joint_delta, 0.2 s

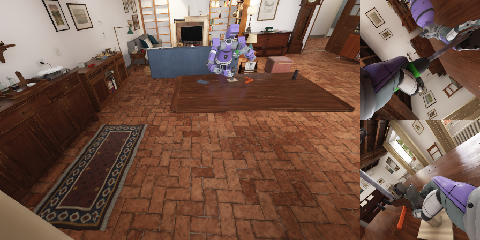R joints 76 18 -27 61 102 -53 8, 657 -17 856, -19 95 -26, 98 20 0, 30, tips 15 24 124, 21 68 125, 4 69 125, -12 69 122. L joints 94 23 -38 90 77 -46 -107, 689 -14 1072, 93 -35 -11, 36 93 9, 0, tips 14 -39 123, 18 -47 124, 7 -40 76, -10 -39 73. Torso joints 322. Base. Camera 2657 -526 1571, -80 -9 -59, -7 100 -5

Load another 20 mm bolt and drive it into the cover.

R497500498501498499500485t498514496i500489497m500493497r500498499 L499500499500500499501500t509474488i505524487m500499495r500498493 B500500500
